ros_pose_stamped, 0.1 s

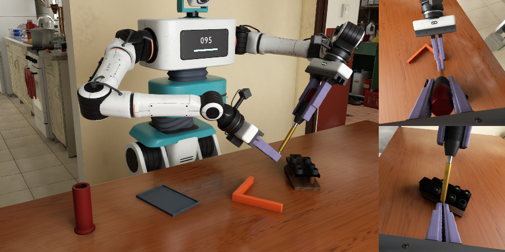R 490 -10 83, 20 74 -64, 96 -26 0, 3. L 511 70 198, -14 -51 -85, -96 26 1, 32. Base. Camera 1189 -802 480, -78 55 -29, 58 82 0
right_pose: {position: {x: 0.4903, y: -0.0099, z: 0.0827}, orientation: {x: -0.719, y: -0.549, z: -0.339, w: 0.258}}
right_gripper: {position: 0.0027}
left_pose: {position: {x: 0.5114, y: 0.0701, z: 0.1984}, orientation: {x: 0.584, y: -0.763, z: 0.166, w: 0.222}}
left_gripper: {position: 0.0317}
base: {forward: 0.0000, left: 0.0000, turn_left: 0.000}

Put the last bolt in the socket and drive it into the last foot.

right_pose: {position: {x: 0.4902, y: -0.0100, z: 0.0828}, orientation: {x: -0.719, y: -0.549, z: -0.339, w: 0.258}}
right_gripper: {position: 0.0002}
left_pose: {position: {x: 0.5116, y: 0.0687, z: 0.1994}, orientation: {x: 0.584, y: -0.763, z: 0.167, w: 0.222}}
left_gripper: {position: 0.0220}
